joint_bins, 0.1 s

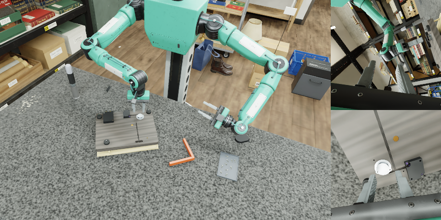R joints 73 13 -85 89 74 -91 48, 566 30 870, -1 -1 -100, 45 -89 0, 39. L joints 51 73 -87 88 11 84 104, 478 352 952, 1 -97 26, 62 -19 -76, 42. Torso joints 637. Base. Camera 1358 484 1751, -67 -26 -69, -41 91 6

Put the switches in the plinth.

129 138 132 137 131 124 132 91 128 128 127 133 127 121 133 97 128 128 128 128
